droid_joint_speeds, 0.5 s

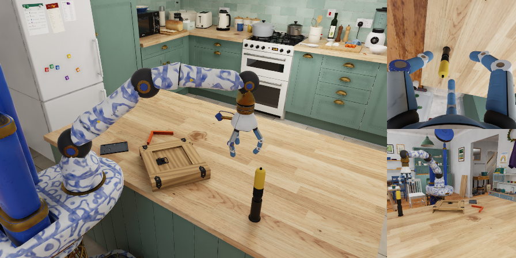R joints 48 45 -7 52 5 83 -42, 427 -463 296, 0 -1 -100, 98 -21 1, 80, tips 0 -48 147, 41 24 146, -41 24 146. Torso joints 534. Base. Camera -384 -833 868, 71 51 -49, 59 -81 0

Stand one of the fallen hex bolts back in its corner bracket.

[0.00, 0.01, 0.00, -0.01, 0.00, 0.01, 0.00, 0.44, 0.000, 0.000, 0.000, 0.000, 0.000, 0.000, 0.000, 0.000, 0.000, 0.000, 0.000, 0.105, -0.001]
